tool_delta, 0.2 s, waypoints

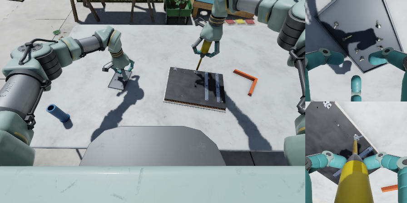R 256 446 550, 1 100 -1, 99 -1 12, 28, tips 0 -25 132, 18 10 132, -17 10 132. L -156 575 531, 8 99 7, -96 6 28, 43, tips 0 30 133, 26 -15 133, -26 -15 133. Base. Head 0 59. Camera 1368, 0 86 52, 100 0 0

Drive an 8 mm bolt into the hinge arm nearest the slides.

R502499505500500500485t501521486i475483475m522487483 L500500500500500500501t500500500i500500500m500500500 B500500500
